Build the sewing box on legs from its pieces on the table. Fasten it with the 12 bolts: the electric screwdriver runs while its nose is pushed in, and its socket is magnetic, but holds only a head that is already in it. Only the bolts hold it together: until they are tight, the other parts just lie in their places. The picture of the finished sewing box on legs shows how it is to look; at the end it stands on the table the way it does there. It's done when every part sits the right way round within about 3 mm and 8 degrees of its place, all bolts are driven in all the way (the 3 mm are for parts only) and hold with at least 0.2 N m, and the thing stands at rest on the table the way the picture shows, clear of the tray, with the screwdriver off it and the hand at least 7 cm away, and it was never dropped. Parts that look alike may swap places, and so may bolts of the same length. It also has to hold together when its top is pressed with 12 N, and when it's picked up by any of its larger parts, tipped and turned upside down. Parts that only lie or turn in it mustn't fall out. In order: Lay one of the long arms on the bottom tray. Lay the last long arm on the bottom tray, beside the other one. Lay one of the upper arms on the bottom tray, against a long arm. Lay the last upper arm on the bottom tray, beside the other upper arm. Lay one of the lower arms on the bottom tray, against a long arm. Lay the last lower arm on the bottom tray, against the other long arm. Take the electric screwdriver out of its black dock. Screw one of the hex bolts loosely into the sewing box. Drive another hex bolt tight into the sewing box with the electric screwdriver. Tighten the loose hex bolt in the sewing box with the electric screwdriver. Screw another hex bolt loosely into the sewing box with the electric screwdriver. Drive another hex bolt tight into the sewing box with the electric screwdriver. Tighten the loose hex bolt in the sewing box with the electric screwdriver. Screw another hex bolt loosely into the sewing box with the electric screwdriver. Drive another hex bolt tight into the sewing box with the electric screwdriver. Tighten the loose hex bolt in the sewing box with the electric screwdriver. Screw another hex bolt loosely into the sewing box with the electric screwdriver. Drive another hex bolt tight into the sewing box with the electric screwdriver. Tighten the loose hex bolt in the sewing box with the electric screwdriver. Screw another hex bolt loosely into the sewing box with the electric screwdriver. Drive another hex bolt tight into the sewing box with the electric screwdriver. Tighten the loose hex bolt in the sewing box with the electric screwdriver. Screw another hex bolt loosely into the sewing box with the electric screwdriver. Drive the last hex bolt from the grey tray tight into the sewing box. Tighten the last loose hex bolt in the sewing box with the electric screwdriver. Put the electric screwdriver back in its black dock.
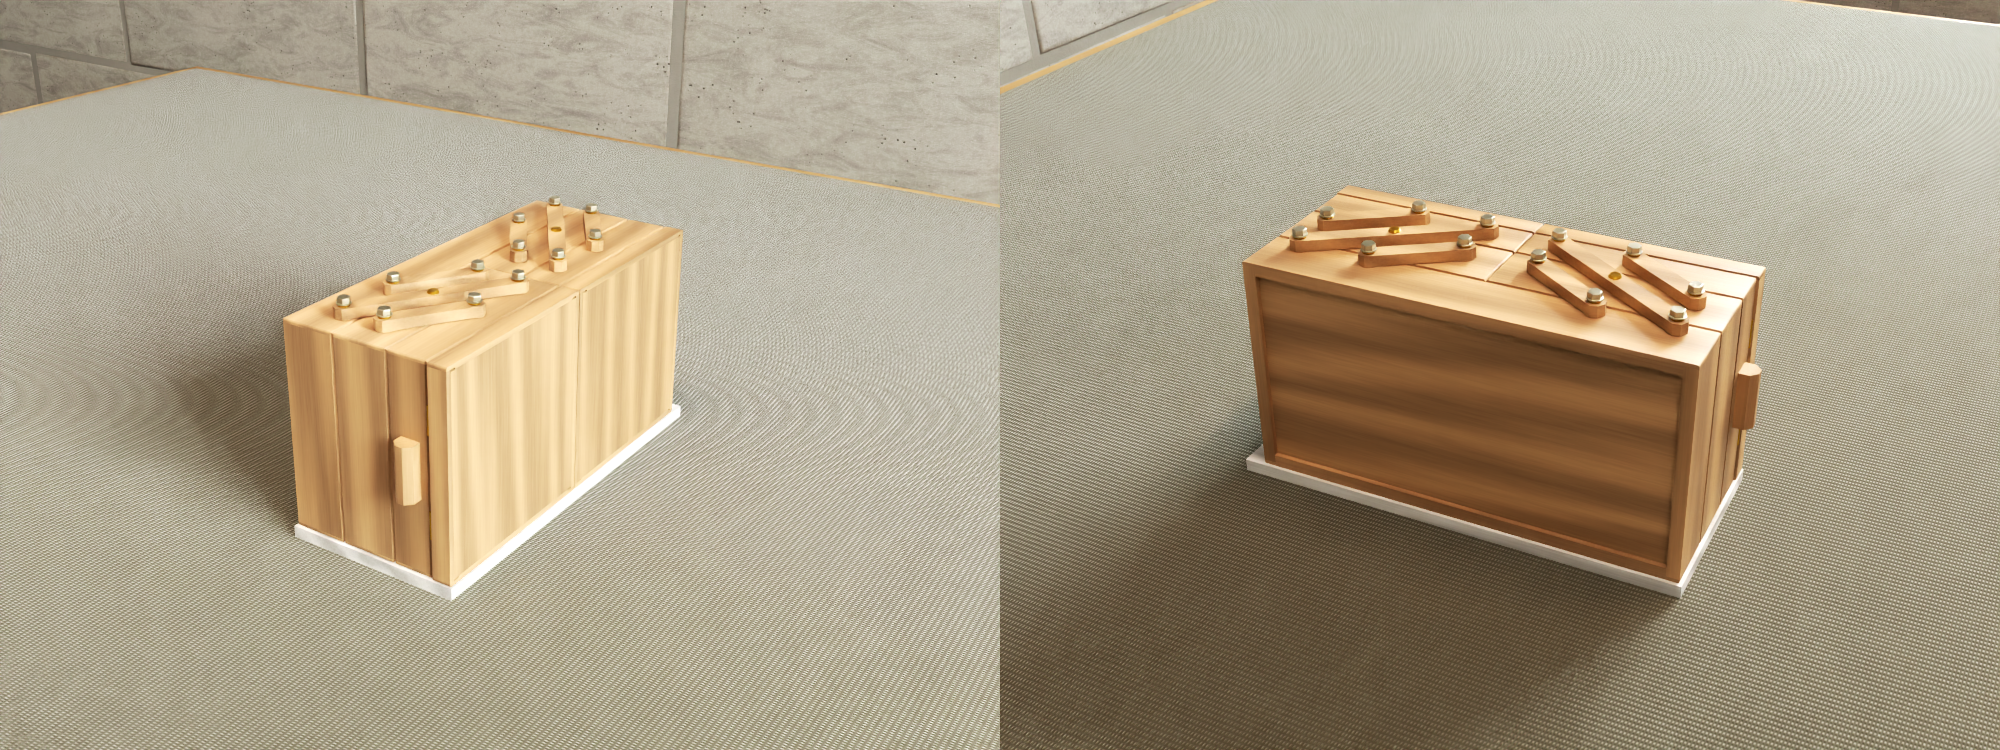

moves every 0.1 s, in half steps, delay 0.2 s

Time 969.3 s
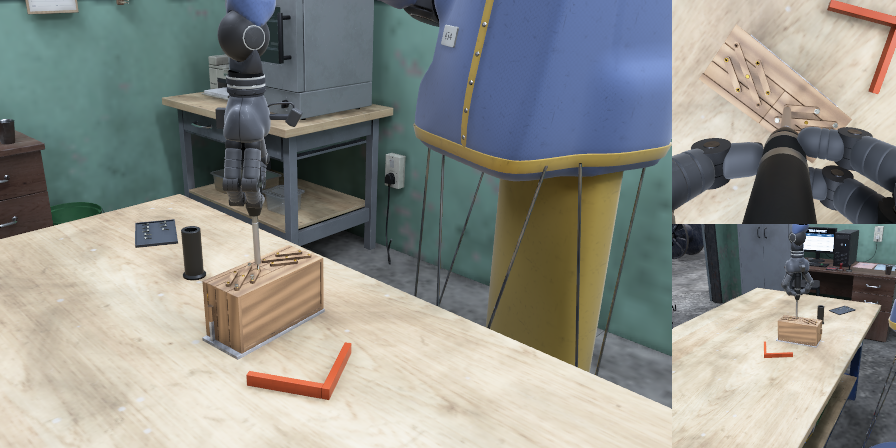C522 R465588500500600501490501401016t500476659i515518659m485511660e435463596

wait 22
Rm500495498
hold
hold
hold
hold
hold
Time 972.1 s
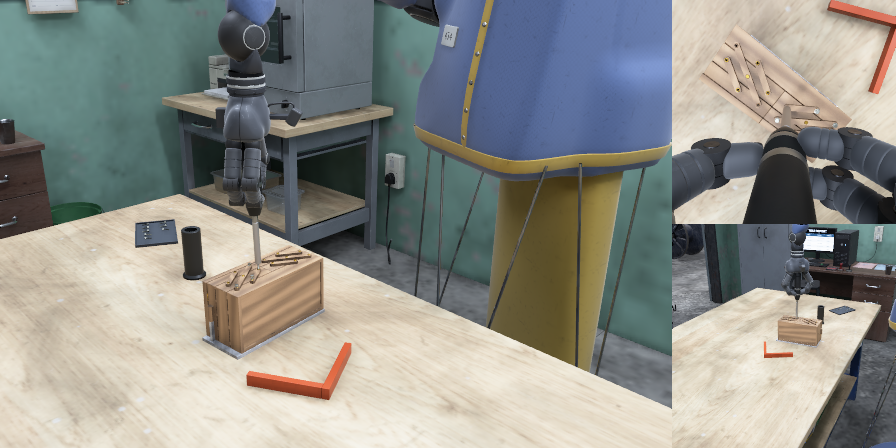C522 R465588500500600501490501401016t500476659i515518659m485511660e435463596

hold
hold
hold
hold
hold
hold
Rm500495497
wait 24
R504498498
R504502498
R504504498
R504504498
